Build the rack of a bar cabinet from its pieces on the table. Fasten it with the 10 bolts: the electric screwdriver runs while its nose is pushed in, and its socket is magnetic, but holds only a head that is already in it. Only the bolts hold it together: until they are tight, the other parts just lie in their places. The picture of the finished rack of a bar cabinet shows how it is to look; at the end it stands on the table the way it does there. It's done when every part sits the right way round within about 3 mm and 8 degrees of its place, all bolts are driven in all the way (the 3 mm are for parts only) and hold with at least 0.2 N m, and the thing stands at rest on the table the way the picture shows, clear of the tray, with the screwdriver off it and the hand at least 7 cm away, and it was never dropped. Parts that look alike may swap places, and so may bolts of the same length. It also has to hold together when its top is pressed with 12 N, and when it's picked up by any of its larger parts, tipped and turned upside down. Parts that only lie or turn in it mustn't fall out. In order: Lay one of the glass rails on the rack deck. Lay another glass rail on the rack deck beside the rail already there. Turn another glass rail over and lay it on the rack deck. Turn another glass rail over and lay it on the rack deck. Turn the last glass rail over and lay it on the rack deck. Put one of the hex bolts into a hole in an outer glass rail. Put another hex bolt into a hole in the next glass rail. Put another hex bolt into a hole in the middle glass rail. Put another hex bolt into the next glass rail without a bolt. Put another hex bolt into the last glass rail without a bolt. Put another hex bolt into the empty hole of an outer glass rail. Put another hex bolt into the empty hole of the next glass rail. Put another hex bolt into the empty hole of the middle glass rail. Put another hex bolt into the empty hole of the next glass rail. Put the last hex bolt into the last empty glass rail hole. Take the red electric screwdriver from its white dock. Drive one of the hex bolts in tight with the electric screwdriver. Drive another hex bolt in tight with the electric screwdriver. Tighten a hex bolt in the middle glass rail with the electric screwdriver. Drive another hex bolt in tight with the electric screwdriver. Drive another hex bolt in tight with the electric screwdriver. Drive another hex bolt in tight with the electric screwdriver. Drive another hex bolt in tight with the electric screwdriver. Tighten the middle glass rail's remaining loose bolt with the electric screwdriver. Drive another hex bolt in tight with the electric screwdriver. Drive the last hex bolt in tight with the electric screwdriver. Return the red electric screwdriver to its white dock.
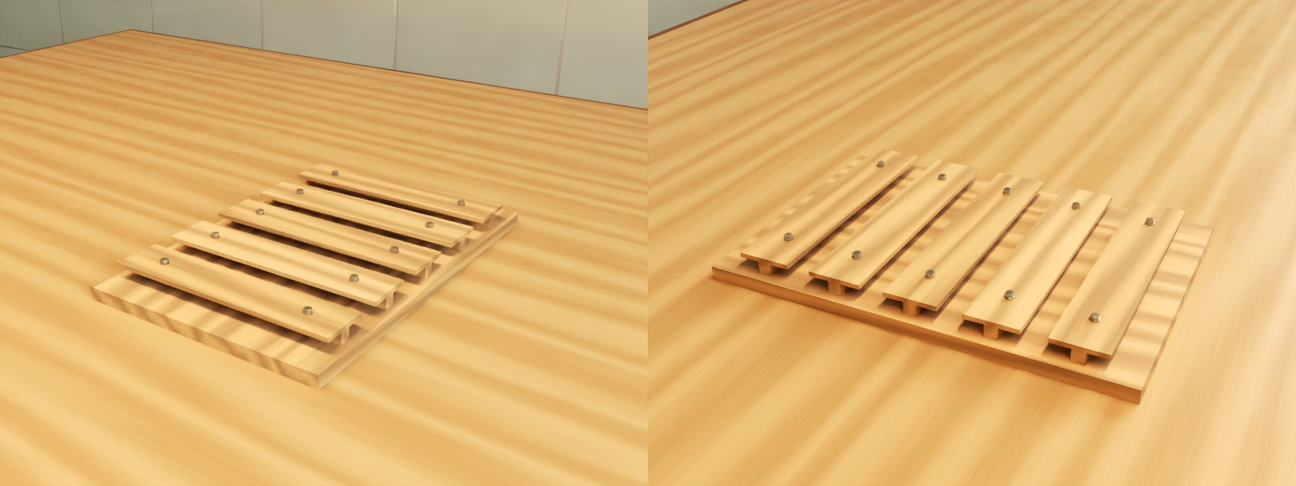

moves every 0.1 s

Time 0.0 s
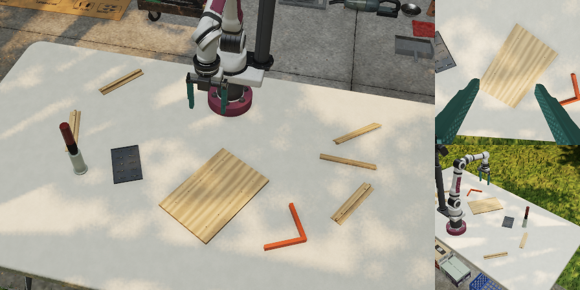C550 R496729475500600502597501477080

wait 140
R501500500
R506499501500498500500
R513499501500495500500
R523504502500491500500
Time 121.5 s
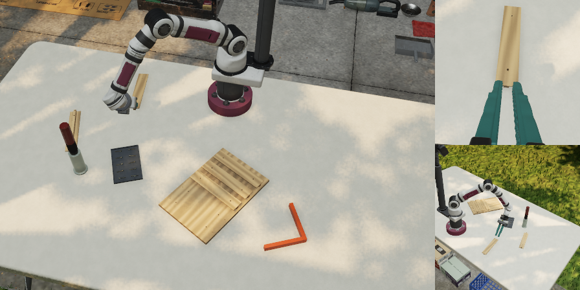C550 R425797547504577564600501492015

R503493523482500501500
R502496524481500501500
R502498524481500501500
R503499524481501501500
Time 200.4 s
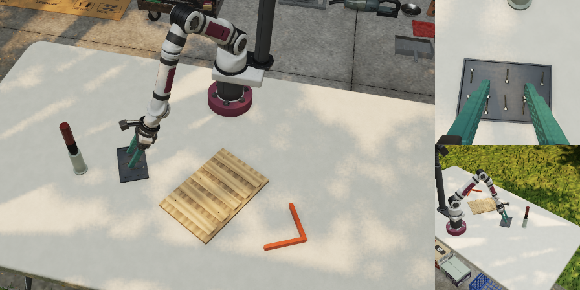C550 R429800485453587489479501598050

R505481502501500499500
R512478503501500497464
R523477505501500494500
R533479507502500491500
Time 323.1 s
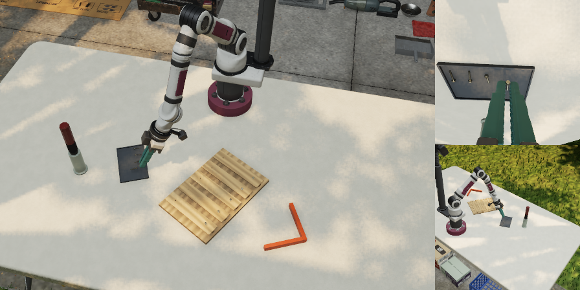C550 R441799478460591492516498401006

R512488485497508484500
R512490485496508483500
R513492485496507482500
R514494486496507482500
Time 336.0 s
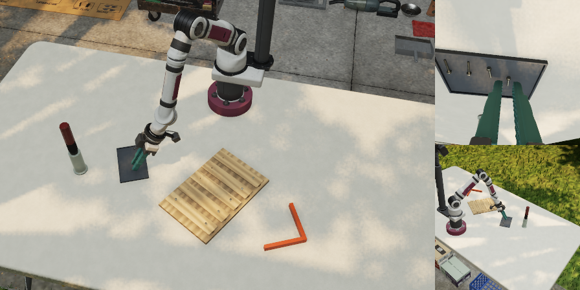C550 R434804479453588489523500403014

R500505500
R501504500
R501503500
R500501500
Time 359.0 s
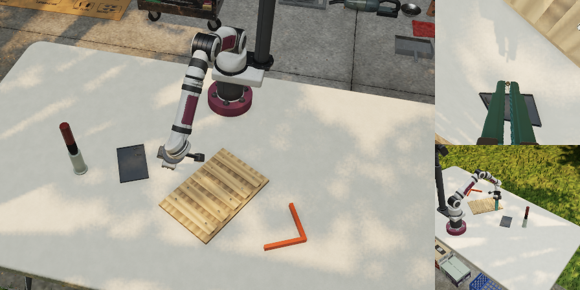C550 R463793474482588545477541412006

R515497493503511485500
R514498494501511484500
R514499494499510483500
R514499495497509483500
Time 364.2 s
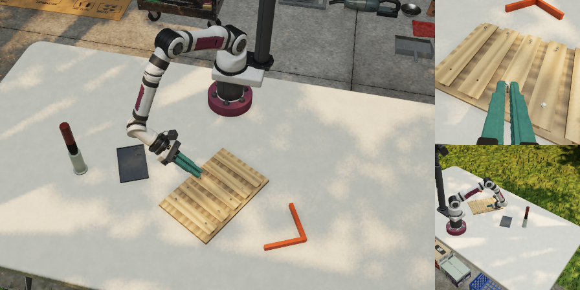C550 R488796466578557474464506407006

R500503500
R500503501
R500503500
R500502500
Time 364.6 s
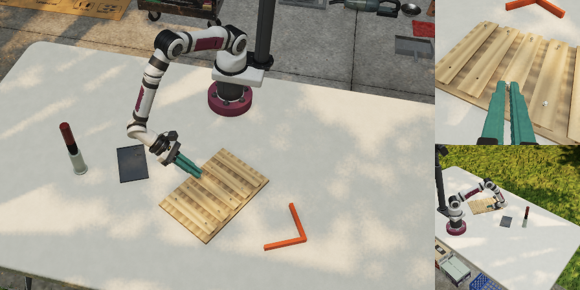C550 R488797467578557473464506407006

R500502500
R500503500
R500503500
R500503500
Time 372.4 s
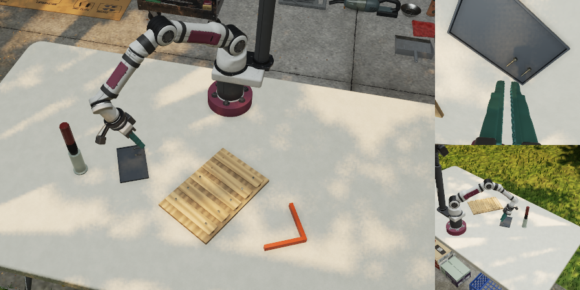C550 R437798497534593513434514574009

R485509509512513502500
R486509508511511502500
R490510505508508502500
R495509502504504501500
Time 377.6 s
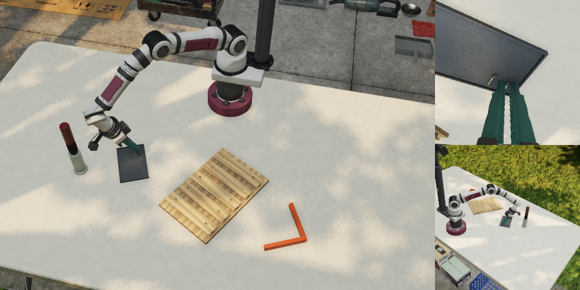C550 R432805499534591521447500585006

R509485496493494501500
R515485494489490501500
R518488493487488501500
R519492492486487501500
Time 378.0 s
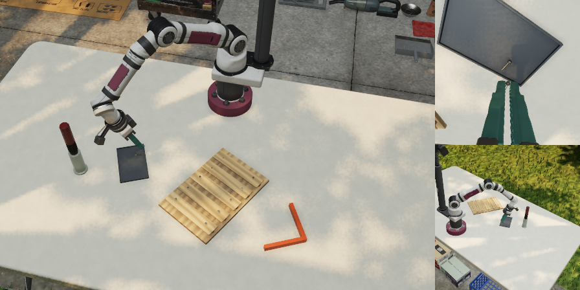C550 R438798497530595512437510577006

R519493491486487501500
R519494491486487501500
R519494492486487501500
R519494492486487501500
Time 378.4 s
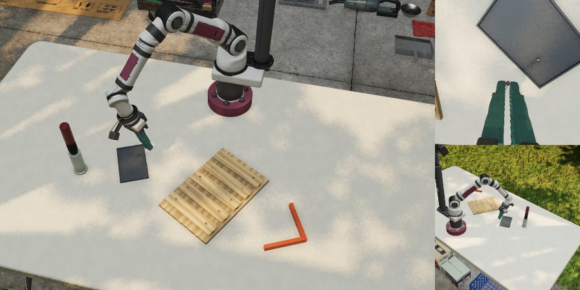C550 R445796493526596500425521562006

R519494493486487501500
R520495493486487501500
R520495493486487501500
R520495493486487501500
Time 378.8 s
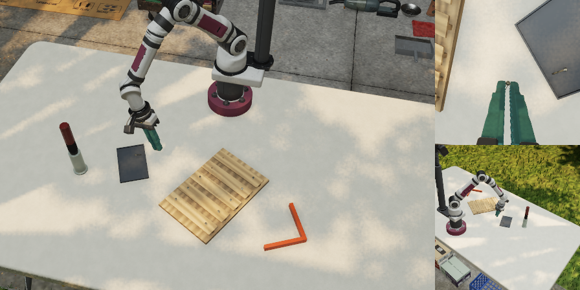C550 R454794490525595483413530539006

R519495494486487501500
R519496494486487501500
R520497494486487500500
R520497494486487500500
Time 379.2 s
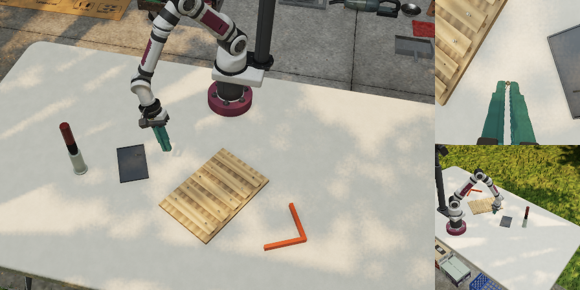C550 R462792488528591470407533515006

R519497493486487501500
R518497493485487502500
R518497493485486501500
R519497494486486501500
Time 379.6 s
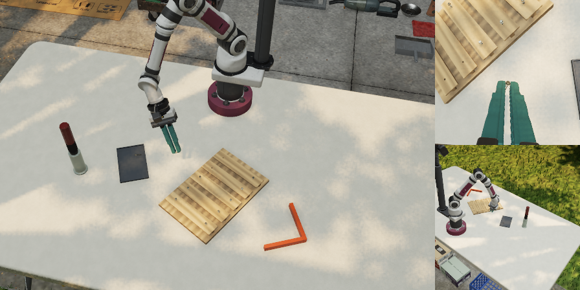C550 R470791485532584457406531490006

R519497494486487501500
R519498494486487501500
R520499494486486501500
R521499494485486502500
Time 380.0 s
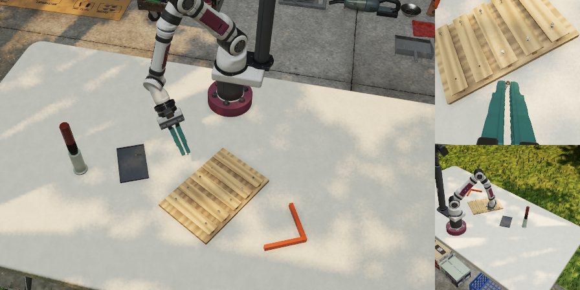C550 R478790483540576448409525467006

R520500495485487502500
R519501495486487501500
R518502495486487501500
R518501495486487501500
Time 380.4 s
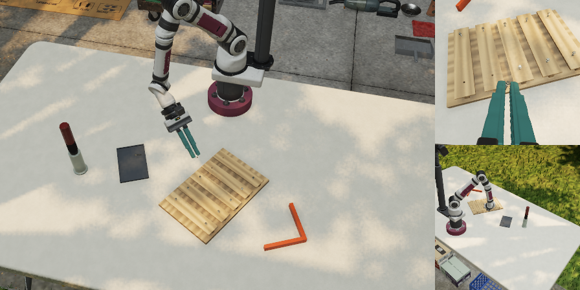C550 R486790480548565442417513446006

R518501494486487501500
R518502494486487502500
R518504494486487502500
R516506496488489501500
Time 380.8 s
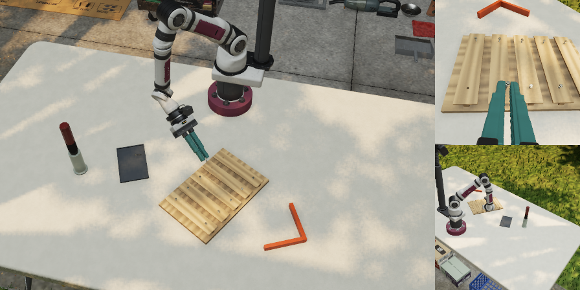C550 R494792478558555439428498430006

R512508498491491500500
R507509499494495501500
R504509499
R502507500500499500500
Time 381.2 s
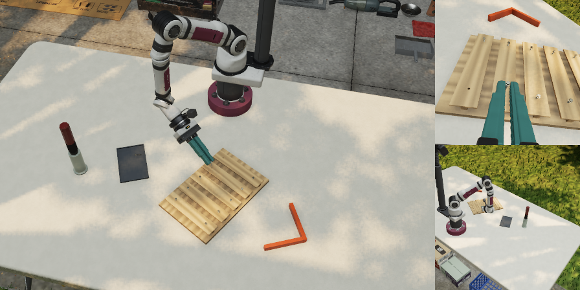C550 R498795477562550440435491425006

hold
R499501500500500500500
hold
hold
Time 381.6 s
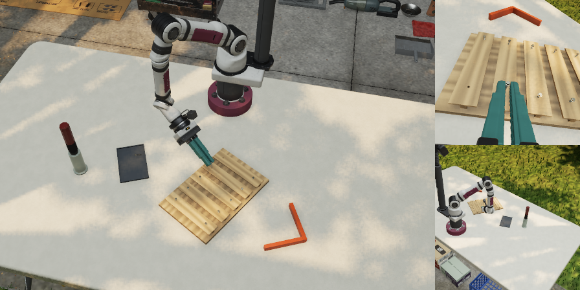C550 R497796477563550440435491425006

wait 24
R500501500
R500502499
R500503499
R500503500
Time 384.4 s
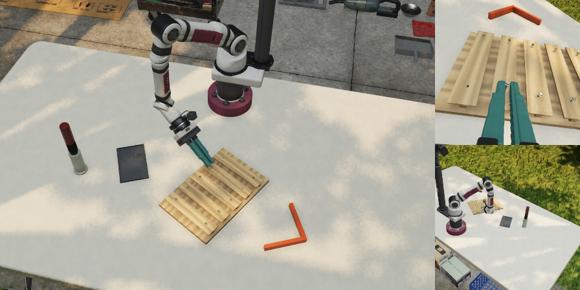C550 R497797477563549440435491424006

R500503500
hold
R500501500
R500502500
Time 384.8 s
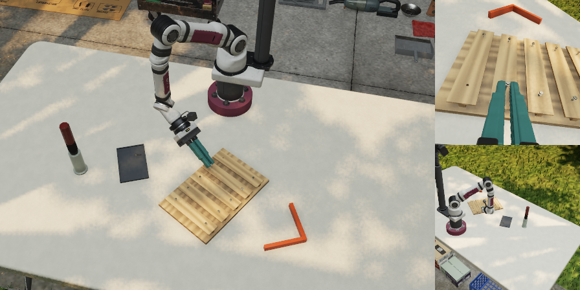C550 R497798477563550440435491425006

hold
R500502500
R500502500
hold
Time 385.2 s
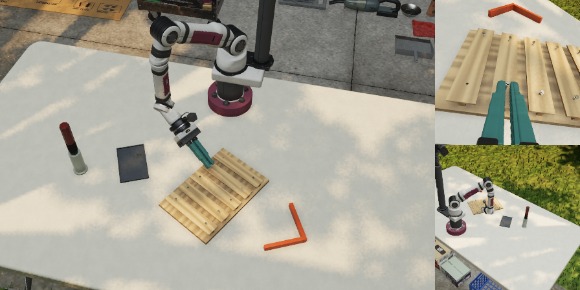C550 R497799477563549440435491425006

R500501500500500500514
R500500500500500500508
hold
hold
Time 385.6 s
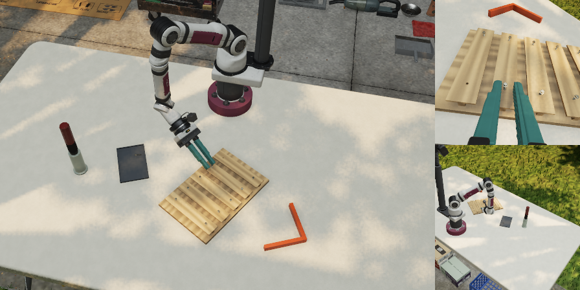C550 R497799477563549440435491425014

hold
hold
hold
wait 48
R500497500
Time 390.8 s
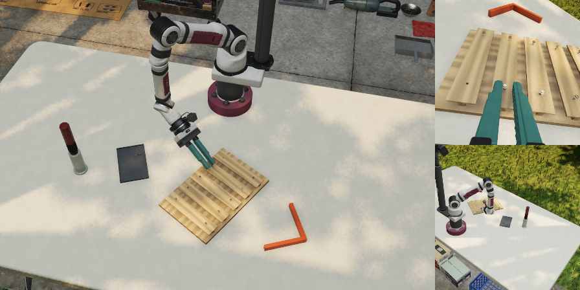C550 R497799477563549440435491425014

R500491501
R498488501498498502500
R494489501495493506500
R491492502493489509500
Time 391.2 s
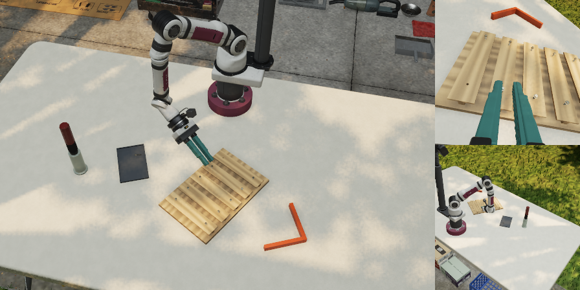C550 R496794477564551442441484421014

R489494502492488510500
R489496502491487510500
R489497503491487510500
R489498503491487511500
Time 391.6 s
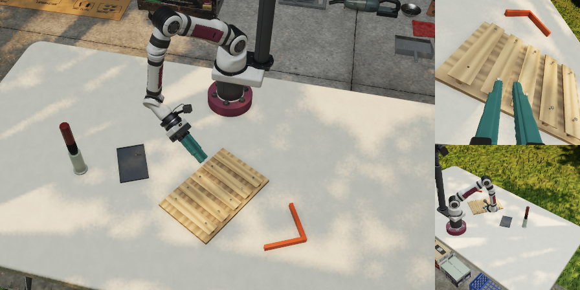C550 R491793479566553447460466415014

R489499502491487511500
R490499502491486510500
R490499502491486510500
R489500503491487510500
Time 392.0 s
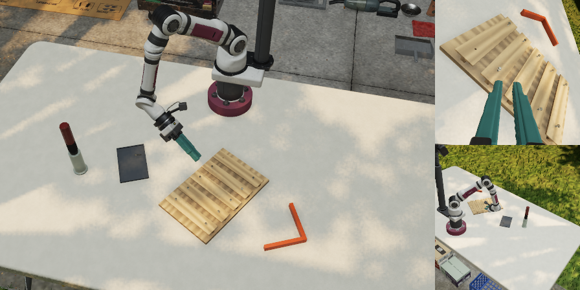C550 R487792480568557454484450415014

R488500503491487510500
R488500503492487510500
R489501503492486510500
R490501503491486510500
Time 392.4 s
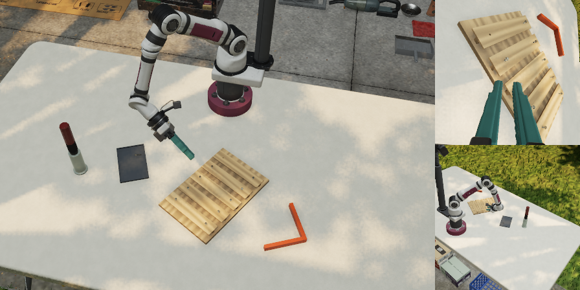C550 R482792481568561460508439421014

R490500503491486510500
R489500502491486509500
R490500502492486509500
R490500503492486509500
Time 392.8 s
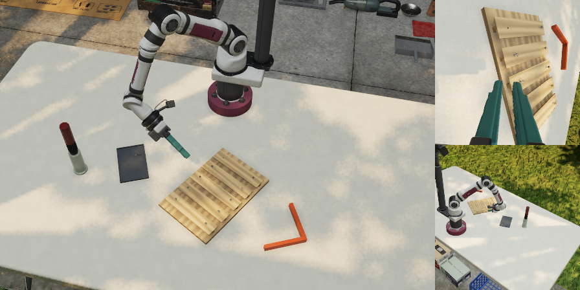C550 R478792482567566465532432433014

R490500503491486509500
R489500503491485509500
R488500503492485509500
R488501503492486509500
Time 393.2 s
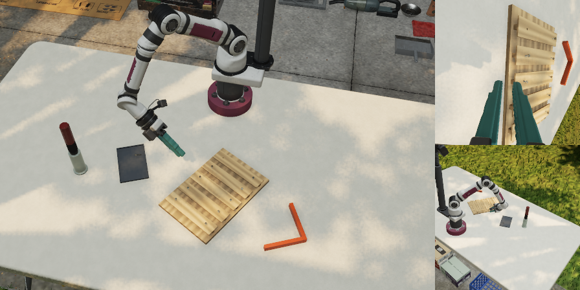C550 R473792483565570471553431451014

R488501502492486509500
R489501502492485509500
R490501502492485509500
R490501503492485509500
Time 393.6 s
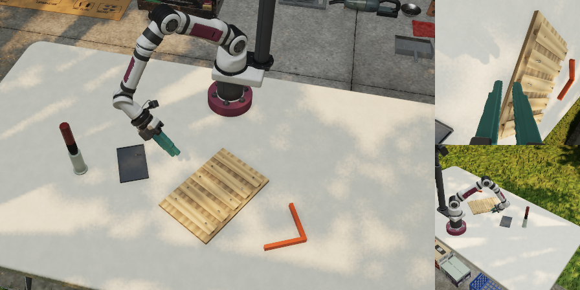C550 R468793484561575476570434473014

R489501503492485508500
R489501503493485508500
R489501502493484508500
R489501502493484508500
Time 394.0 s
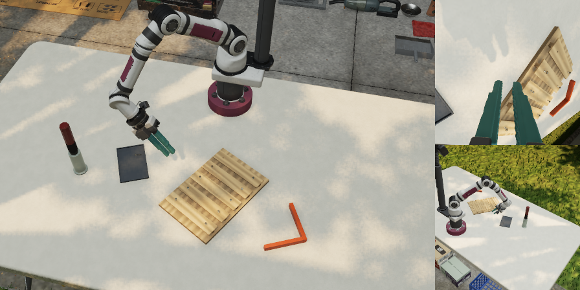C550 R463793486557580481581441498014

R489501503493484508500
R489501503493484508500
R488502503493484508500
R488502503493484508500
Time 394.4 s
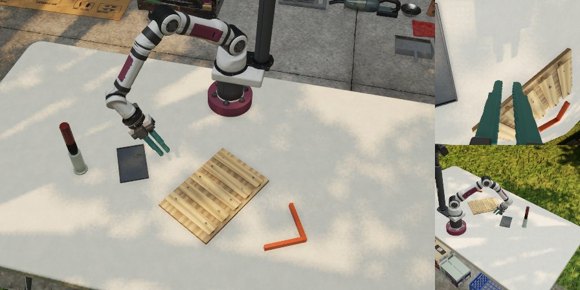C550 R458794487552584485585452523014

R489502503494484508500
R489502502494484508500
R489502502494484508500
R489502503494484507500
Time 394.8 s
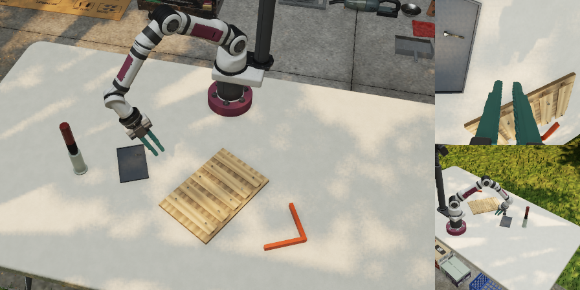C550 R454794488545589489581464546014

R489502504494483507500
R488502504495483507500
R488502503495483508500
R489502503495483508500
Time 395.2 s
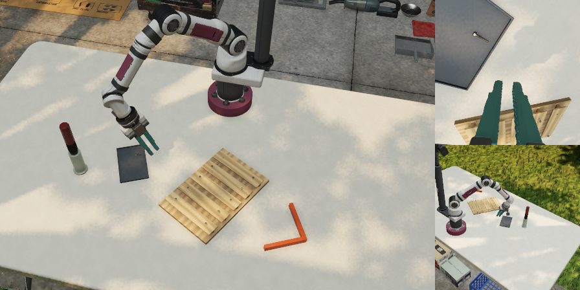C550 R449795489538592492570477568014

R489502503496483507500
R489502502496483507500
R489503502496483507500
R489502503496483507500
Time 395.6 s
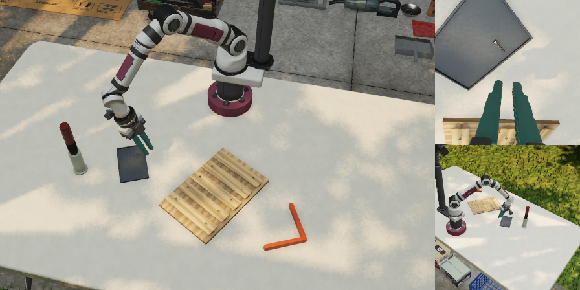C550 R444796490530595495552488584014

R489502503497483507500
R489502503497482507500
R489503502497482507500
R489504503497482507500
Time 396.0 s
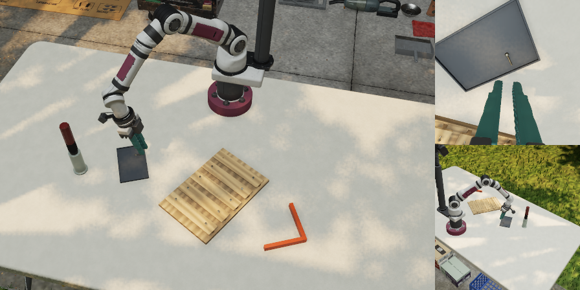C550 R440797491522598498529496595014

R488504503498483507500
R488504503498483507500
R488505502498482507500
R489506502499483506500
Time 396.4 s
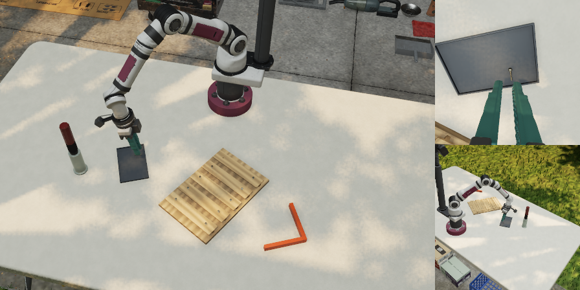C550 R435799492513599499504500600014

R490507503499484506500
R492507502499488505500
R495508501500493503500
R497507500500496501500
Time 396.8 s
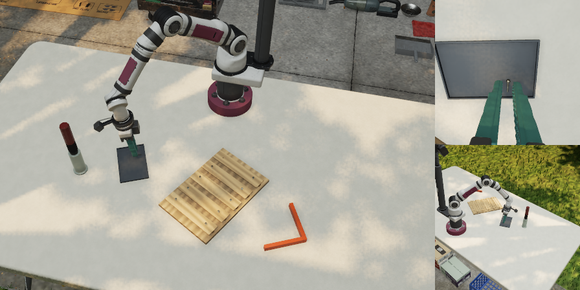C550 R432802493507600500489501599014

hold
hold
hold
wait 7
R500501500
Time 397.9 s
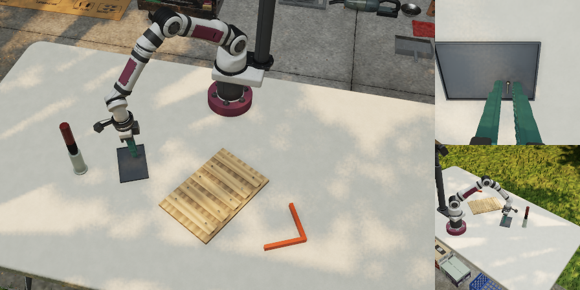C550 R432803493507600500488501599014

R501504501500498501500
R501506501500497501500
R500506500
R500505500
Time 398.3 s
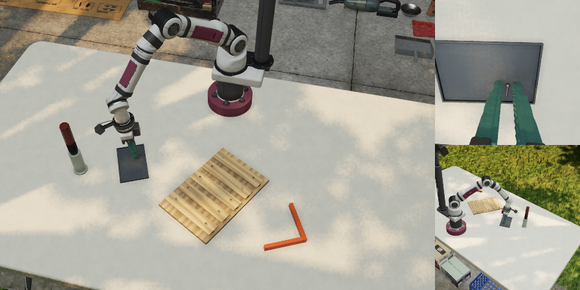C550 R432805493506600500485501599014

R500504500
R500503500
R499501500
hold
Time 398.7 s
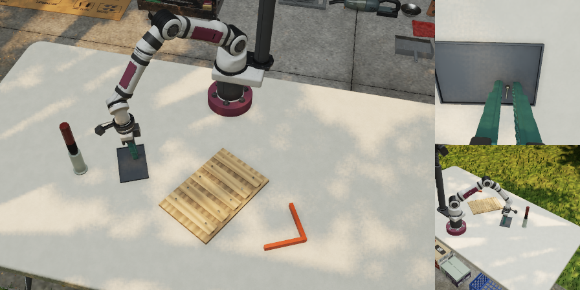C550 R432806493506600500485501599014

R500500500500500500486
hold
R500500500
hold
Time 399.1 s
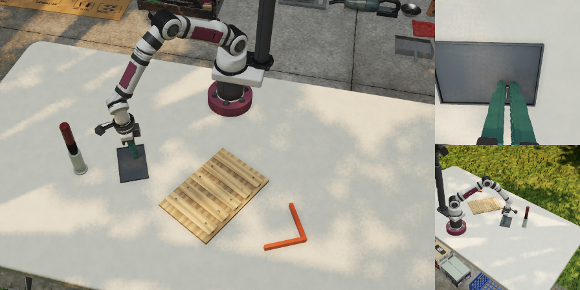C550 R432806493506600500485501599006

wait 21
R500496500
R501491500500500501500
R507486500500501504500
R515483498500501509500
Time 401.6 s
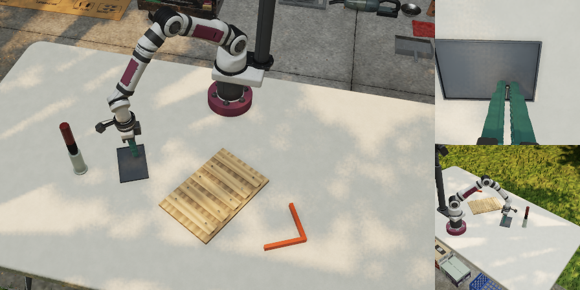C550 R433803493504600500486501599006

R523483498500502513500
R529484499500502516500
R532487499500502518500
R532490498500502518500
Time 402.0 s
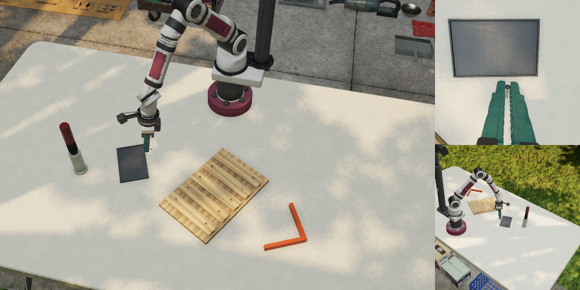C550 R444796492480598500489498599006

R533492498499502517500
R533492498499503517500
R533493498499503518500
R532494497499503518500
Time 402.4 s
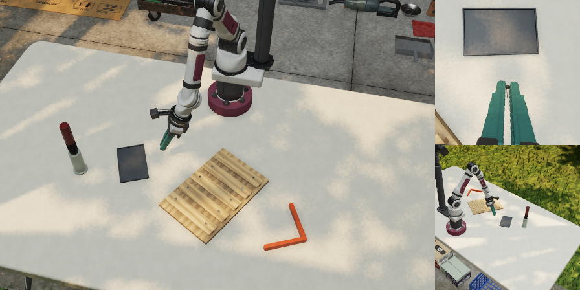C550 R459792491455589500492496600006

R532494496498503518500
R532494497498503518500
R532495498499502519500
R532496498499502519500
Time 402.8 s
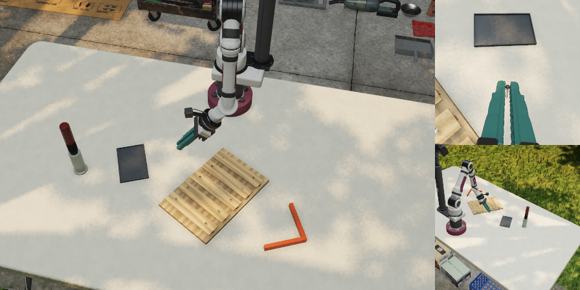C550 R473790490433574499496497600006

R533497498499503518500
R533499498499504518500
R533500498499504518500
R534501498499503518500
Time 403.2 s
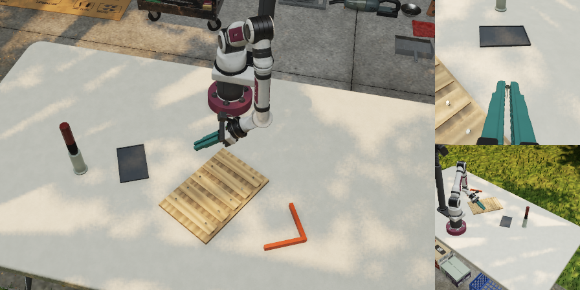C550 R487789489415553500500499600006

R534502498499503519500
R533502498500503519500
R531504499500503517500
R529507499499503516500
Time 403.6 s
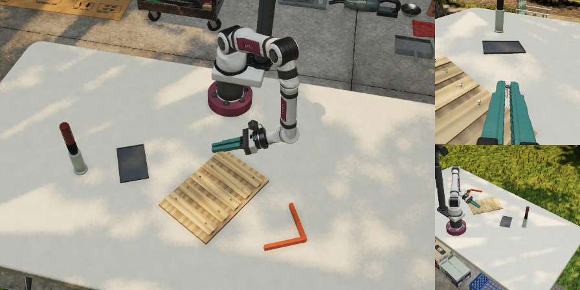C550 R502790487404529502503500600006

R522510500499503512500
R514511501500502507500
R506510501500501503500
R502509500500501501500
